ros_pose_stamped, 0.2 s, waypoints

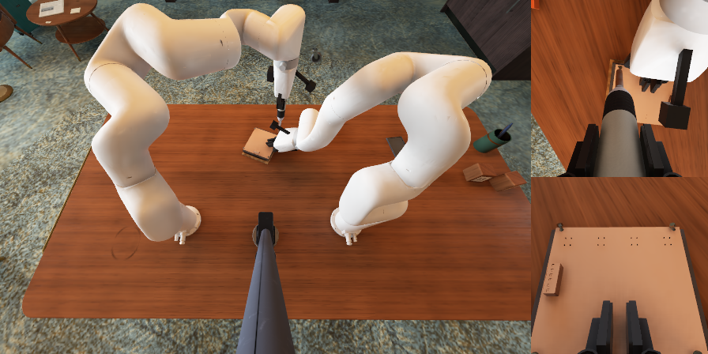R 412 -28 57, 31 71 -64, 92 -40 0, 10. L 466 -60 256, 0 0 -100, -96 26 0, 31. Camera -100 0 786, 42 0 -91, 0 -100 0
right_pose: {position: {x: 0.4123, y: -0.0277, z: 0.0569}, orientation: {x: -0.757, y: -0.496, z: -0.356, w: 0.233}}
right_gripper: {position: 0.0100}
left_pose: {position: {x: 0.4661, y: -0.0596, z: 0.2561}, orientation: {x: 0.607, y: -0.795, z: -0.002, w: 0.001}}
left_gripper: {position: 0.0311}

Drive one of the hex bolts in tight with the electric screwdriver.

right_pose: {position: {x: 0.4110, y: -0.0278, z: 0.0530}, orientation: {x: -0.759, y: -0.496, z: -0.353, w: 0.233}}
left_pose: {position: {x: 0.4661, y: -0.0596, z: 0.2570}, orientation: {x: 0.607, y: -0.795, z: -0.002, w: 0.001}}
left_gripper: {position: 0.0000}
